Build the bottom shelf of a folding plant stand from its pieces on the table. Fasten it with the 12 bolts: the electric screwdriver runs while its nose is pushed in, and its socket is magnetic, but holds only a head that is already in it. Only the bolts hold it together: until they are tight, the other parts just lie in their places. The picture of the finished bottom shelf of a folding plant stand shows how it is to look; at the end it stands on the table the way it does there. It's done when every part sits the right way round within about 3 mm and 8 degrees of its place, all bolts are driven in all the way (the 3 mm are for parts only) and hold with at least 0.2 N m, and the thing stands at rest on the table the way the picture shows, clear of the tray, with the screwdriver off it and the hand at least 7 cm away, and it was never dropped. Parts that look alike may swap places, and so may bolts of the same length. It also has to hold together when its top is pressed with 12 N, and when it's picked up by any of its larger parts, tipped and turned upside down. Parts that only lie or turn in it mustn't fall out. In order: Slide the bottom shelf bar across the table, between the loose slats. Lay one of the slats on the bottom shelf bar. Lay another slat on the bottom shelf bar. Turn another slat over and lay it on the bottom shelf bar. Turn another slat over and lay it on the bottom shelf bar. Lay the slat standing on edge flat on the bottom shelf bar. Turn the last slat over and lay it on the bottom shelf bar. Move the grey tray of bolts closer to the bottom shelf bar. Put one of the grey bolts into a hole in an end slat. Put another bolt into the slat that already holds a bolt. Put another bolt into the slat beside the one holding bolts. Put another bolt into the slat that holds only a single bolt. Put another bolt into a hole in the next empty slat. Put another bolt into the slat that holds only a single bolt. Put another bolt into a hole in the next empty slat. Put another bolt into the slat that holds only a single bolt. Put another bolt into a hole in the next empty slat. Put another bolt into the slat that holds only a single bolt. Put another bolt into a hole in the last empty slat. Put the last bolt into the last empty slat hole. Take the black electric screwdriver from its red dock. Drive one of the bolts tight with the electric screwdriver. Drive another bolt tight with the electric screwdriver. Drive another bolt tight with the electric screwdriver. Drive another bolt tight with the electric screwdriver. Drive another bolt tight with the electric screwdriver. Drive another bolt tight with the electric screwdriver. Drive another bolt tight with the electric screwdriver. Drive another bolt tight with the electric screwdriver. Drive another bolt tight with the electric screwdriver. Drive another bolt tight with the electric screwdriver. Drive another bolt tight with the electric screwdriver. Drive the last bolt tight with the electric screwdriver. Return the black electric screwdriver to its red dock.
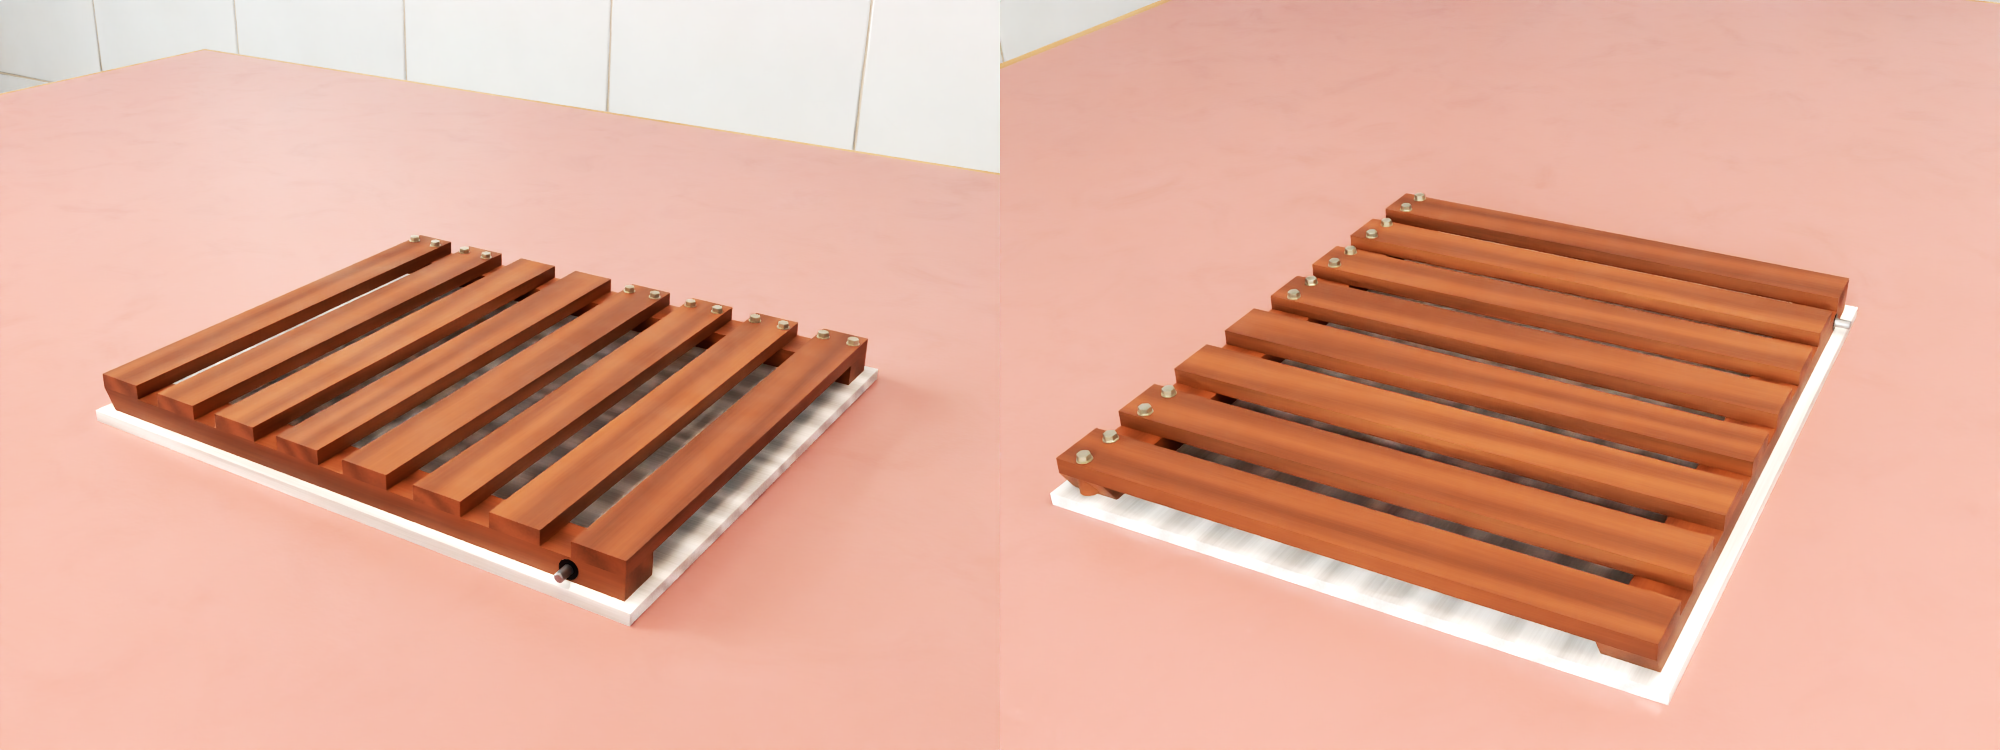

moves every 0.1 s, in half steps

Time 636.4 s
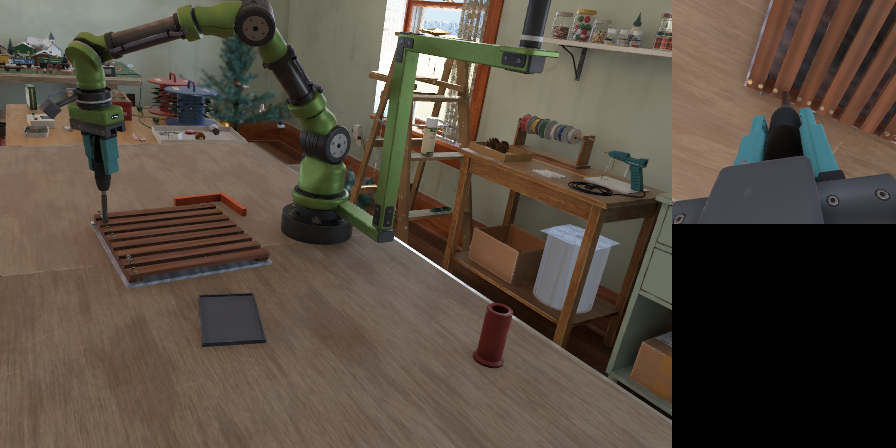C521 R389581515505599510591500458031e461502516

R500508500
hold
R501508501
R501508501
hold
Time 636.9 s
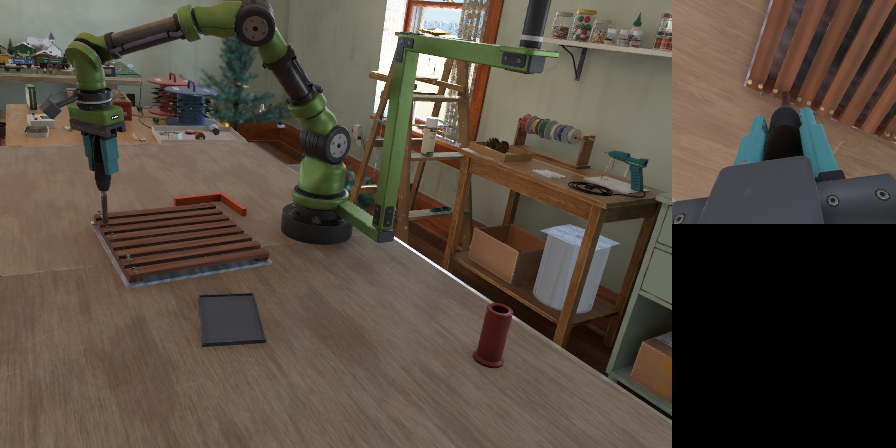C521 R389581515505599510591500458031e461502516

hold
R500510500
hold
hold
R501508501
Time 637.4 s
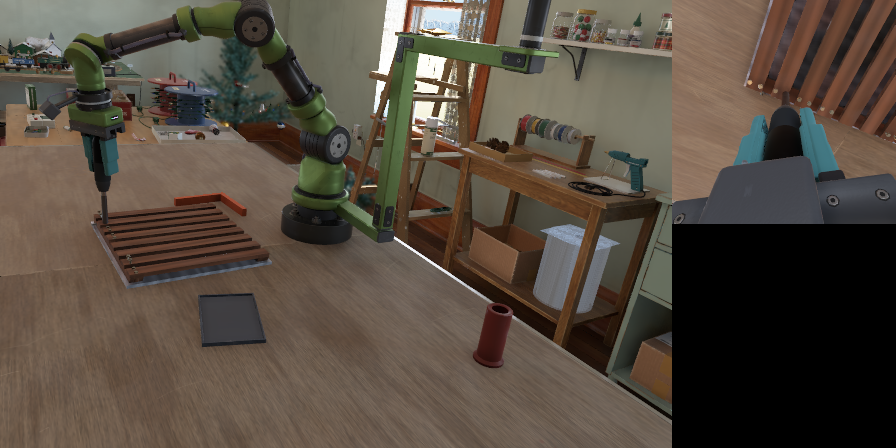C521 R389581514505599511591500458031e461502516

hold
hold
hold
hold
hold
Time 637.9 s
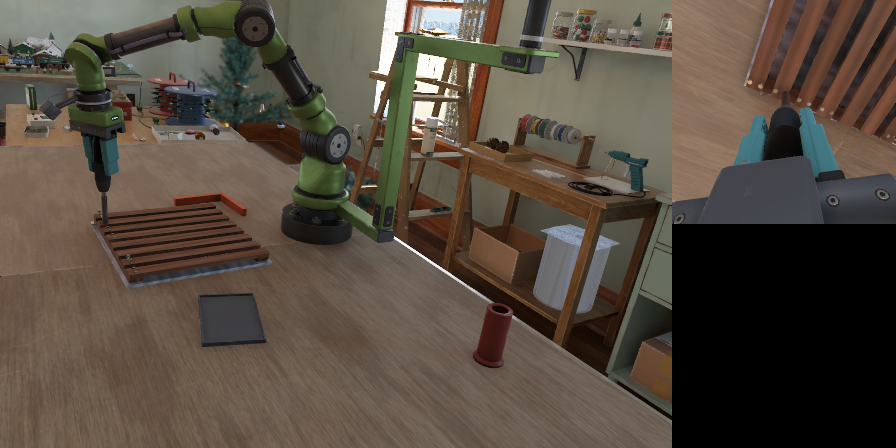C521 R389581515505599511591500459031e461502516

R501510501
hold
hold
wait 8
R500504500500498500500
R499498499500494500500
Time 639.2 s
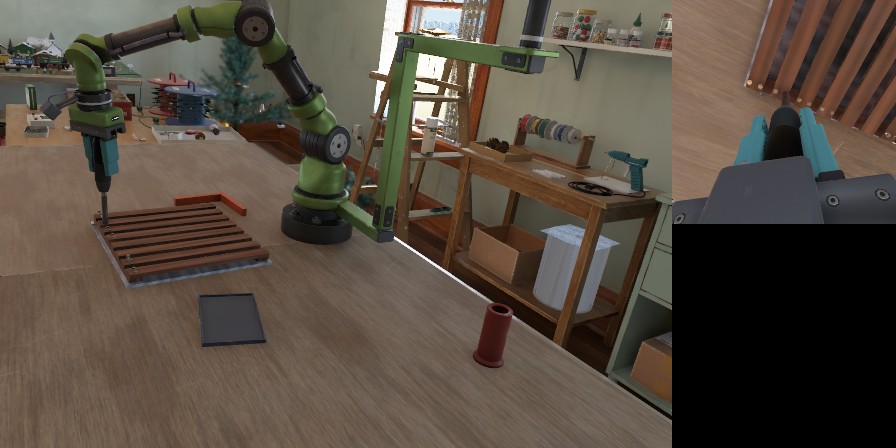C521 R389581515505599510591500459031e461502516

R499492499
R500488500
R500482503500502500500
R497480508500506500500
R492488512
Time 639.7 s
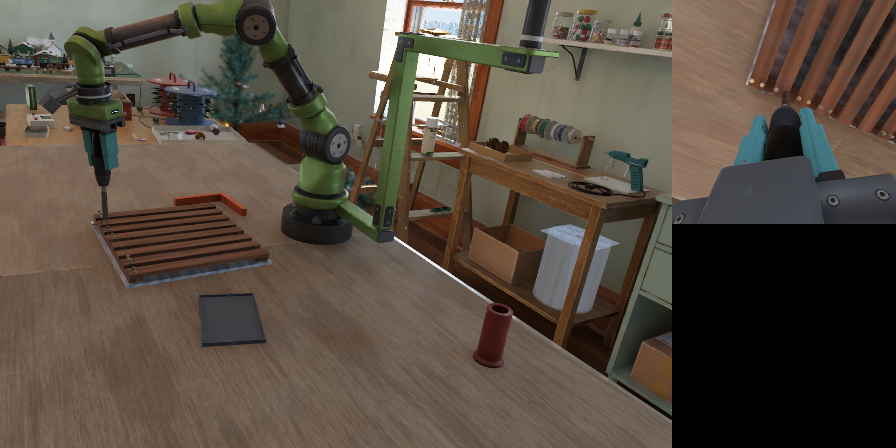C521 R389578515505599511591500460031e461501517

R491494514
R492500512
R492502510
R496500504
hold
